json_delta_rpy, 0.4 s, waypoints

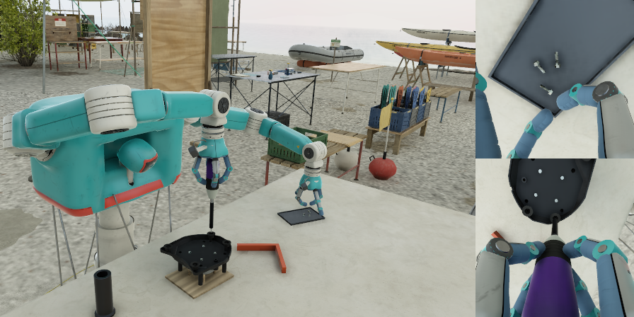R 374 56 259, 2 0 -100, -80 60 -1, 28, tips 0 -22 120, 20 0 119, 0 19 119, -21 0 120. L 421 561 28, 0 -1 -100, -55 -84 1, 11, tips 0 12 111, 96 0 109, 0 -12 111, -96 0 108. Base. Camera 1049 -732 675, -57 76 -32, 79 61 5

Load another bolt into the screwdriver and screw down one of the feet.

{"right": {"rotation": {"roll": 0.6, "pitch": -0.1, "yaw": 0.7}, "grip": 0.10, "thumb": {"thumb_x": 0.0, "thumb_y": 24.1, "thumb_z": -14.2}, "index": {"index_x": -33.9, "index_y": -1.0, "index_z": -27.0}, "middle": {"middle_x": -3.0, "middle_y": -31.1, "middle_z": -22.1}, "ring": {"ring_x": 35.0, "ring_y": -1.0, "ring_z": -27.0}}, "left": {"position": {"x": -1.0, "y": 0.5, "z": -0.5}, "rotation": {"roll": 0.0, "pitch": 0.0, "yaw": 0.2}, "thumb": {"thumb_x": 0.0, "thumb_y": 0.1, "thumb_z": 0.1}, "index": {"index_x": -0.1, "index_y": 0.0, "index_z": 0.1}, "middle": {"middle_x": 0.0, "middle_y": 0.4, "middle_z": 0.0}, "ring": {"ring_x": -0.6, "ring_y": 0.0, "ring_z": -0.6}}, "base": {"forward": 0.4, "left": 0.0, "turn_left": 0.0}}
